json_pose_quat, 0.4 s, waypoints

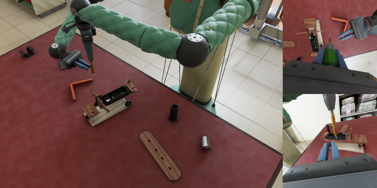R 688 -290 164, -20 97 -14, 98 21 2, 12. L 701 -225 325, 2 1 -100, -53 -85 -1, 33. Camera 1254 582 1057, -51 -44 -74, -65 76 0
{"right": {"position": [0.688, -0.290, 0.164], "rotation": [0.503, -0.471, -0.592, -0.418], "gripper": 0.012}, "left": {"position": [0.701, -0.225, 0.325], "rotation": [0.005, -0.961, 0.276, -0.007], "gripper": 0.033}}

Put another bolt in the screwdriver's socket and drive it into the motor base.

{"right": {"position": [0.691, -0.303, 0.166]}, "left": {"position": [0.773, -0.166, 0.318], "rotation": [0.002, -0.872, 0.490, -0.003], "gripper": 0.020}}
